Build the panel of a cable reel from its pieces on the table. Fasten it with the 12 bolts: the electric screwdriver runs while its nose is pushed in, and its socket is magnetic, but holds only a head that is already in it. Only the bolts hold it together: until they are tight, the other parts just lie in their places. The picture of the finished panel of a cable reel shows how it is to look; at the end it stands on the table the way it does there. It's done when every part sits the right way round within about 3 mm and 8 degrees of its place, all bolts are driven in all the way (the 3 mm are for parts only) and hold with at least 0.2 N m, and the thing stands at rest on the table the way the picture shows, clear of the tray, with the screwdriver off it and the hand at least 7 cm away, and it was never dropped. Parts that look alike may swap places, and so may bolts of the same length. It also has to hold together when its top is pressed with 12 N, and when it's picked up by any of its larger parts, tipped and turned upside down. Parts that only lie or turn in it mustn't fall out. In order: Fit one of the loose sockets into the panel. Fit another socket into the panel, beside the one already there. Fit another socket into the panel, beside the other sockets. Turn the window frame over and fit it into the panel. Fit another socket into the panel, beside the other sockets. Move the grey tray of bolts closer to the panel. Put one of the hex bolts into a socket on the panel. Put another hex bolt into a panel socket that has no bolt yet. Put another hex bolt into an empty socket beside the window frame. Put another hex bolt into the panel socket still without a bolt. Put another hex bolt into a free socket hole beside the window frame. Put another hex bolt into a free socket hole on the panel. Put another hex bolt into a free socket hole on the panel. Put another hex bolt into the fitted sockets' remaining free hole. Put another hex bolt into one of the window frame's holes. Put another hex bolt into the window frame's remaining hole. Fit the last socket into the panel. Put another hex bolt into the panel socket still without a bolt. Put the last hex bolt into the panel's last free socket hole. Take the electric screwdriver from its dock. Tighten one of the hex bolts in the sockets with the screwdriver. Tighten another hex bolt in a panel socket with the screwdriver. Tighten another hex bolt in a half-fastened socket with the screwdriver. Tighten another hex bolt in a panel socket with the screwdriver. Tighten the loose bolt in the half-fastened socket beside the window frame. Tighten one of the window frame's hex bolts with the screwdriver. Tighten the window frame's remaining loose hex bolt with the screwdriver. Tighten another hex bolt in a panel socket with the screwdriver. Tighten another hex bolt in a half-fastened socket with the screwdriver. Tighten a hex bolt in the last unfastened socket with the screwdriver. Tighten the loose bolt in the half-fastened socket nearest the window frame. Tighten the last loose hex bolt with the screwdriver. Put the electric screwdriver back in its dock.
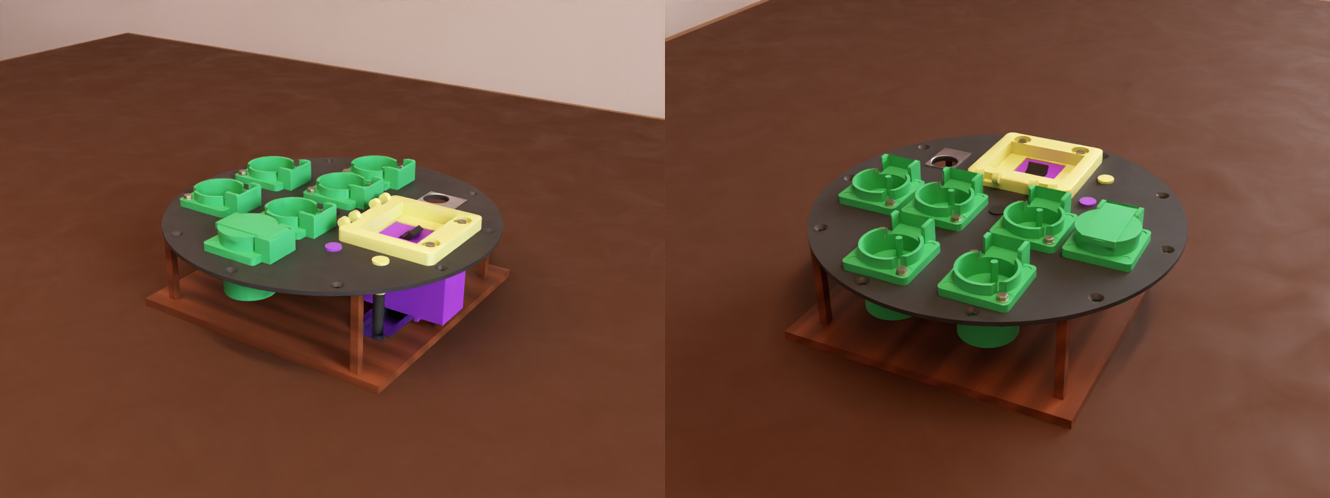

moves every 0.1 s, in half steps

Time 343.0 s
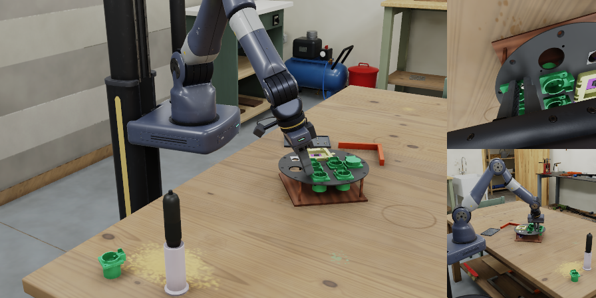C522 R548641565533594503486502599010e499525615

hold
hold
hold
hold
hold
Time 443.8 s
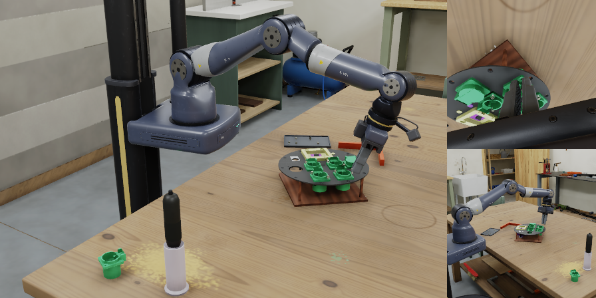C522 R575639560466594507479500402006e533562610

R497508500
R497506500
R499502502
R499502502
R499502502
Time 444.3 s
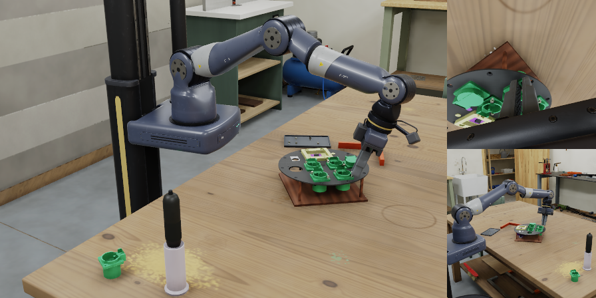C522 R575641560466594507479500402006e533562609

hold
R499502502
R499504502
hold
hold
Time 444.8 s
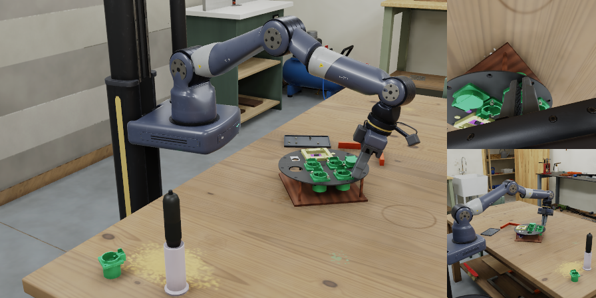C522 R575642560466594507479500402006e533563609

hold
R498498499
hold
hold
hold
hold
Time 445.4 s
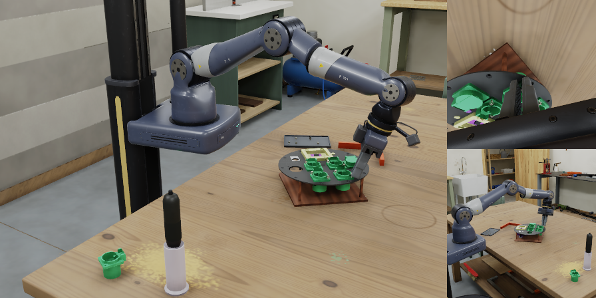C522 R575642559466594507479500402006e533563609

hold
hold
R499498502500500500504
hold
hold
